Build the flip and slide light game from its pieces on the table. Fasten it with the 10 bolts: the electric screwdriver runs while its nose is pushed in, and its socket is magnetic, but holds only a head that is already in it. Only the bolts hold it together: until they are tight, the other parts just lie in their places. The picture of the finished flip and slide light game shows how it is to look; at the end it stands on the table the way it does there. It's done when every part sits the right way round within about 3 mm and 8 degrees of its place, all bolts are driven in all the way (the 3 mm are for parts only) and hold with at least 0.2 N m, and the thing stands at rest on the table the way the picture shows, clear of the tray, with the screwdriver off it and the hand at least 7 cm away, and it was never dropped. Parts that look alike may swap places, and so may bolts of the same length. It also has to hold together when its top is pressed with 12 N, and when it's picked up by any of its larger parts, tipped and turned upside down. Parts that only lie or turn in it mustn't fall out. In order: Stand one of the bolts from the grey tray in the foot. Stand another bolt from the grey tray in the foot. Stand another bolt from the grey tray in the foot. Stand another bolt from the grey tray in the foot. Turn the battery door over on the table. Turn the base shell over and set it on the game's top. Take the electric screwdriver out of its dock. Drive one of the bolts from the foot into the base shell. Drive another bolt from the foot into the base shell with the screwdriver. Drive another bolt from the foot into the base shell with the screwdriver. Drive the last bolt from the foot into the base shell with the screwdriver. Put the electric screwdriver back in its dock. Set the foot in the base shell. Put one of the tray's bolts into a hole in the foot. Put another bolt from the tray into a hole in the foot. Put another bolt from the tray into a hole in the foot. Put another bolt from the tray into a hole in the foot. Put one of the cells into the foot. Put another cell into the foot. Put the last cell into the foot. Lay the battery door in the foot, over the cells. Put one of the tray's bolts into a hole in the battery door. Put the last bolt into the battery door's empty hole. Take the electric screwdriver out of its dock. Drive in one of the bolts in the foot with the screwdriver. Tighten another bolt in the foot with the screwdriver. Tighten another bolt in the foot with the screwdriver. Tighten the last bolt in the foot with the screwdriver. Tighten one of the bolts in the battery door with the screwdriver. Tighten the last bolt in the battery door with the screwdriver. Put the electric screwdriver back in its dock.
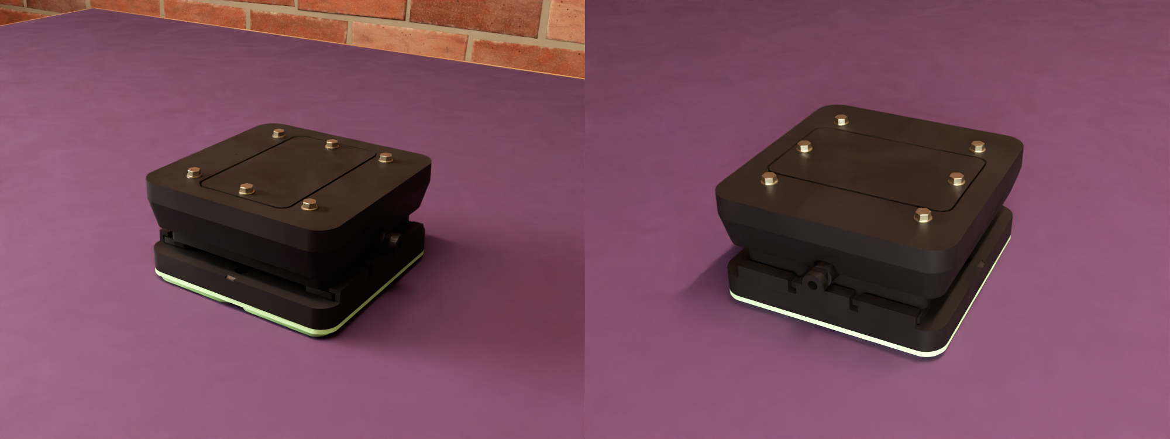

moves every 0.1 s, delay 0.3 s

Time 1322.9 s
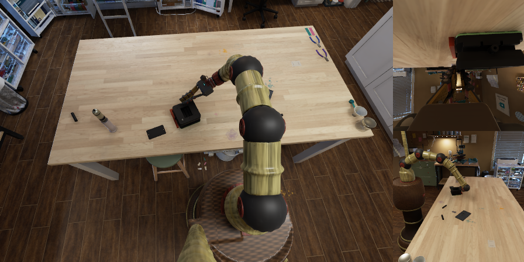C565 R479717400416538461542499409009e540612356

R501498499500501500497
hold
hold
hold
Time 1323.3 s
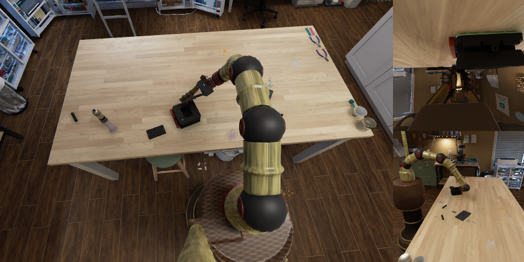C565 R479717400416538461542499409008e540612355

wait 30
R501497499
R501492499
R502487499
R504483496503500494500
R507482492506500488500
R510483488509500482500
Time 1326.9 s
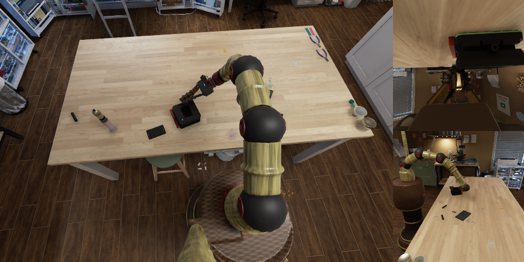C565 R479715399416538461542499409008e540610355

R512488485509500479500
R512490485510500478500
R512493485510500478500
R512495485510500478500
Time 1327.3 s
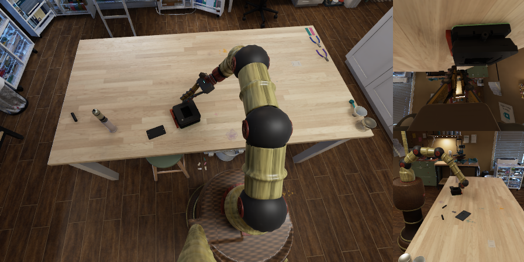C565 R481710396424556466541500409008e538589347

R512496485510500477500
R511496485510499477500
R511496484510499477500
R511497484510500477500
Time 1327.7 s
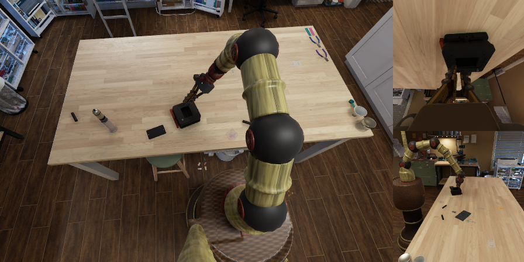C565 R486708391445580476540500408008e533571336

R511497484511500477500
R510499485511500478500
R509501485510500478500
R508504486509500479500
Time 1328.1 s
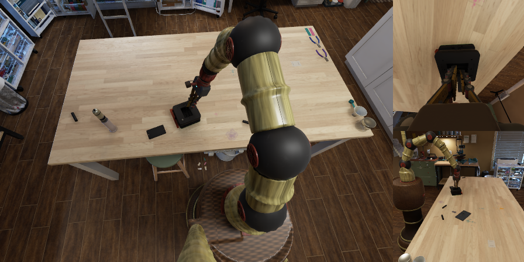C565 R491707385473596489540501408008e525559324

R507506488508499482500
R504506492506499489500
R502505496503500495500
R501503499
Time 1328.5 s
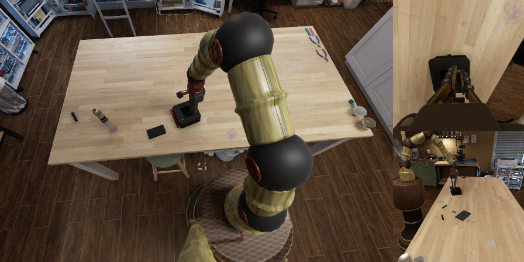C565 R494708380502600503541502409008e517555318

R502502500
R501501499
R501501499500500499500
hold
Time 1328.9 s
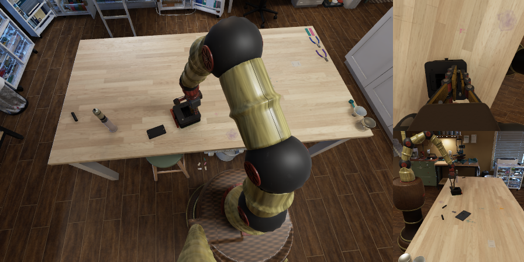C565 R495711378509599507541503409008e515556317

hold
hold
hold
hold
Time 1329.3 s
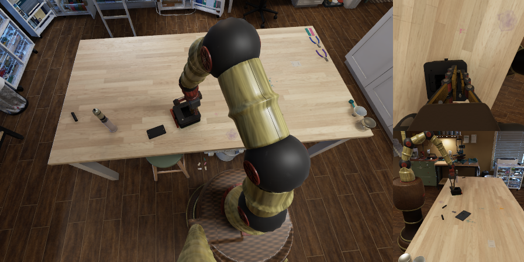C565 R495712378510599507541502409008e514556318

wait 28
R500499498
R500501497
R500501497
R500501498
R500501499
R501501499
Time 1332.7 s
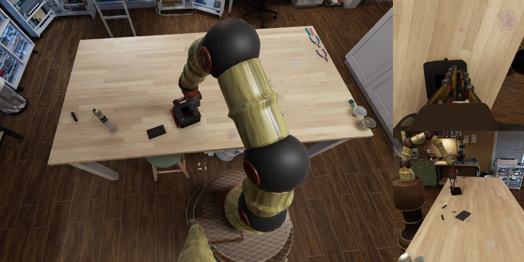C565 R495712378510599507541502409008e514557318

R502501499
R502501499
R502501499
R502501499
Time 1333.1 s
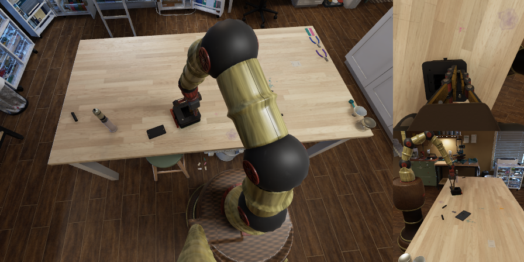C565 R495713378510599507541502409008e514557318

R501501499
hold
R500500499
hold
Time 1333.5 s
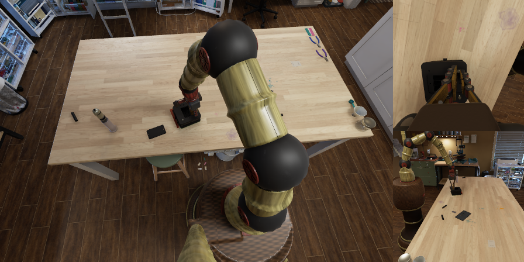C565 R495714378510599507541502409008e514558319

hold
R501499499
hold
R501499499500500501505
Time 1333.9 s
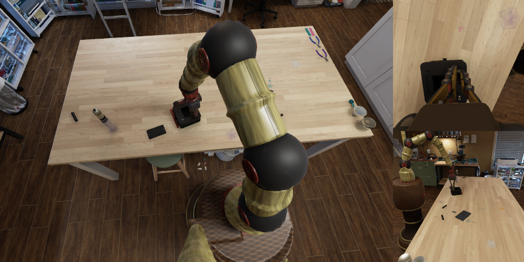C565 R495715378510599507541502409008e513558319

R501498499
hold
hold
hold
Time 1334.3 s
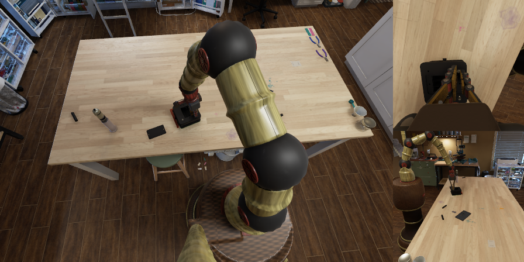C565 R495715377509599507541502409008e514558319

hold
hold
hold
hold
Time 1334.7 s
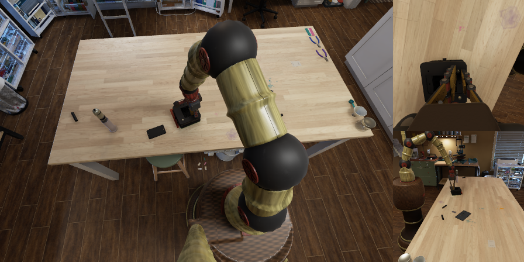C565 R495715377509599507541502409013e514558319

hold
hold
hold
hold
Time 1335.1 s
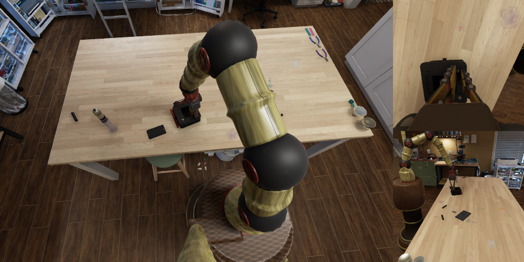C565 R495715377509599507541502409013e514558319

hold
hold
hold
hold
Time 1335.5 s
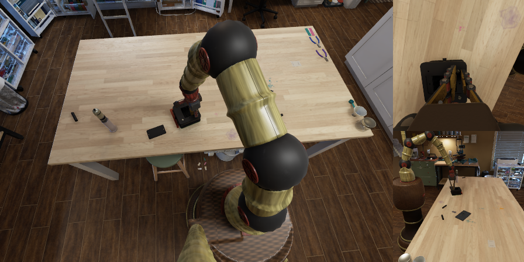C565 R495715377509599507541502409013e514558319

hold
hold
hold
hold
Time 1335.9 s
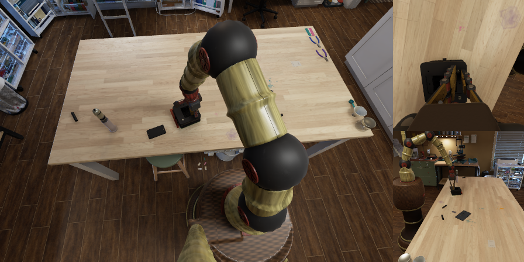C565 R495715377509599507541502409013e514558319

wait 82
R501497499
R501492499
R504488501500502500500
R515486506500508500500
R529488512500514500500
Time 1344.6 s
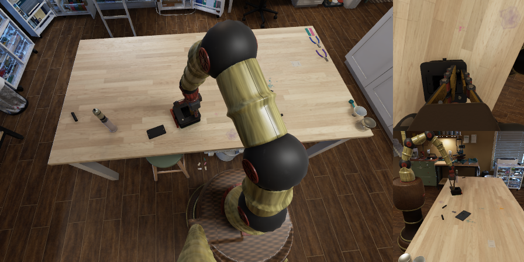C565 R495715377509599507541502409013e514558319

R542491517499520501500
R549494519499525501500
R552496520499527501500
R552496520500526501500
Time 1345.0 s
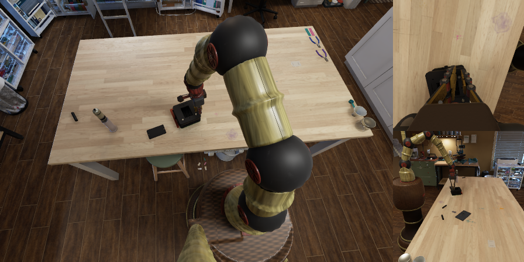C565 R505710382510599505524502403013e520556320

R552495521500526501500
R552496520500526501500
R551498520500527501500
R551500519501527500500
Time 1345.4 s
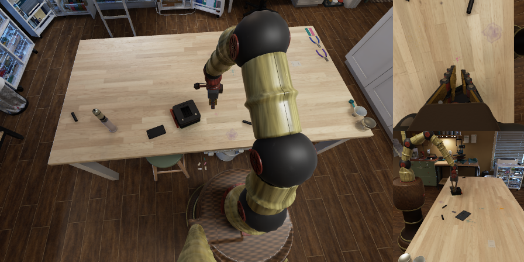C565 R526709390508600500487501401013e532557324

R551500520501526500500
R551499521501526501500
R550499522501526501500
R550500522501526500500
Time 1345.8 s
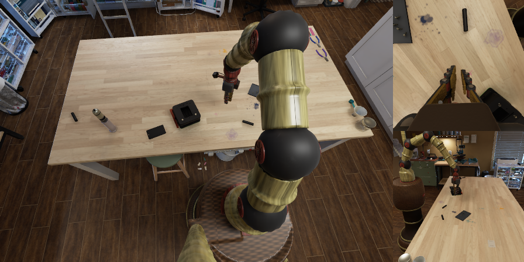C565 R546709399506600497451501413013e543561329

R550500522501526500500
R550500522501526501500
R550500521502526501500
R550503519502526500500
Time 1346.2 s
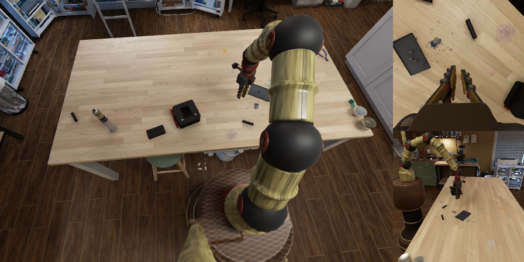C565 R567710408503600496422500437013e555567335

R549505520502526500500
R547509520501526500500
R544515519501524500500
R538522516502522499500
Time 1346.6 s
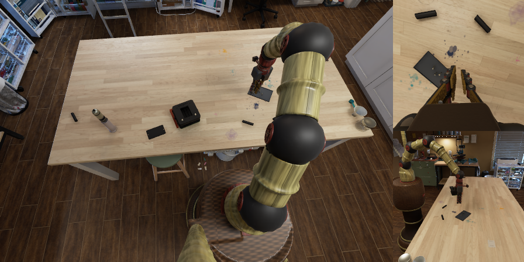C565 R585711416500600497406499466013e563572338

R528530512502516499500
R516533508502510499500
R507524503
R501510501501501499500
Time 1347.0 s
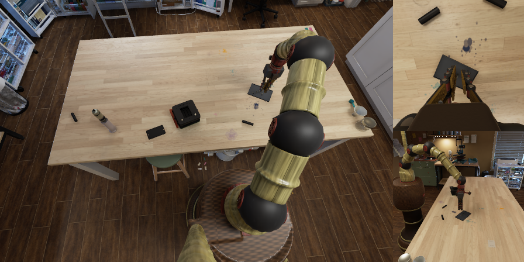C565 R602719423499600498400499499013e574584343

R499501499
R498501499
R499502499
R499502500
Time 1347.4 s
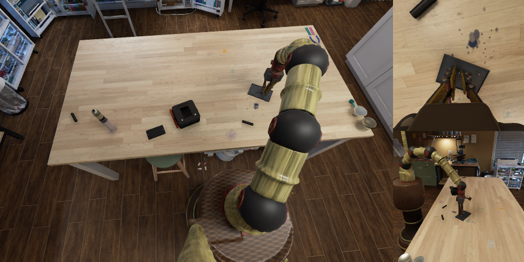C565 R606728425499600499400499505013e577594346

R500500499
hold
hold
hold
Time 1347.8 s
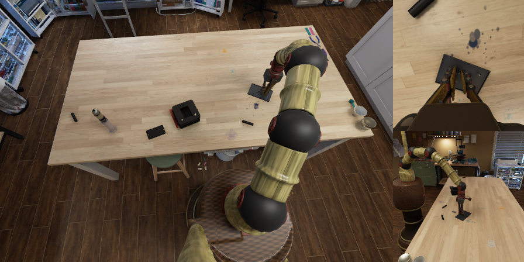C565 R606729425499600499400499504013e577595346

hold
hold
hold
hold
hold
hold
hold
R499498499
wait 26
R498500499500502500500
R497502499500503500500
R497503499
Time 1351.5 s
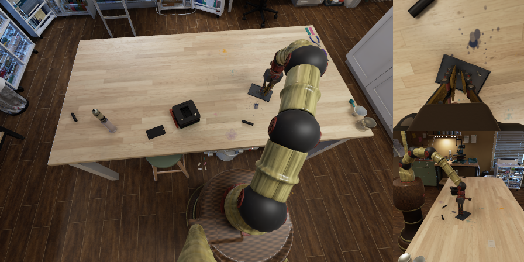C565 R606729425499600499400499504013e577595346

R498502499
R499502499
R499502498
R499502498
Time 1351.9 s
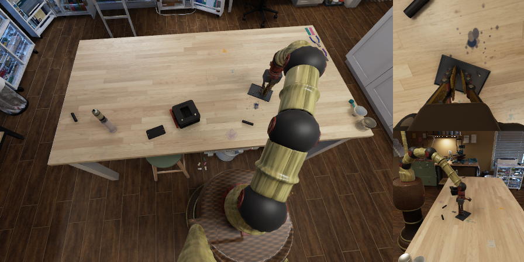C565 R605730425499600499400499507013e577595347

hold
R499500499
R500500499
R499501498
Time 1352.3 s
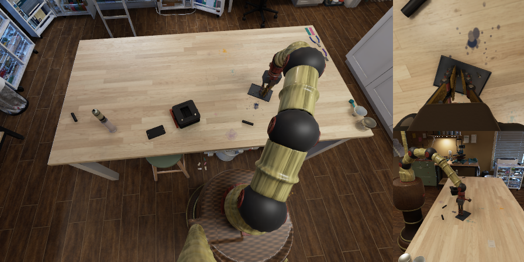C565 R605732425499600499400499507013e577597347

R499498499
hold
hold
hold
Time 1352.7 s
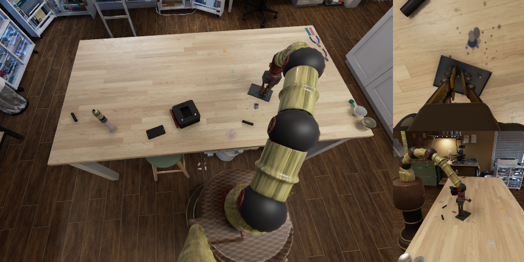C565 R605732425499600499400499507013e577597347

hold
hold
hold
hold
R500498499500501500494
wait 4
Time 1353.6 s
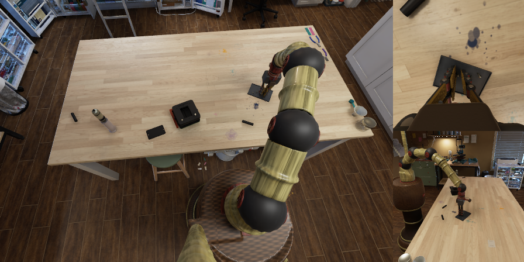C565 R605732425499600499400499508013e577597347

hold
hold
R499498499500500500497
hold
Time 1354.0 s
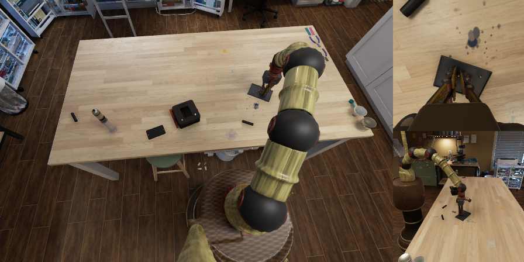C565 R605732425499600499400499508009e577597347

hold
hold
hold
hold
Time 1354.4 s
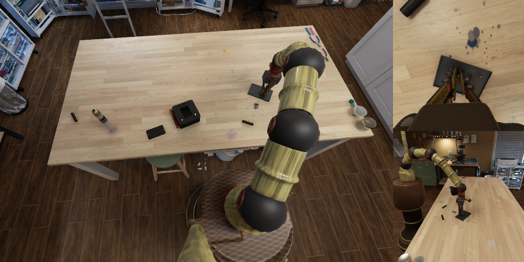C565 R605732425499600499400499508008e577597347

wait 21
R499496498
R499492498
R498484499501498500500
R495471499501495500500
R490461498500489500500
R481460494500478500500
R473465491500468500500
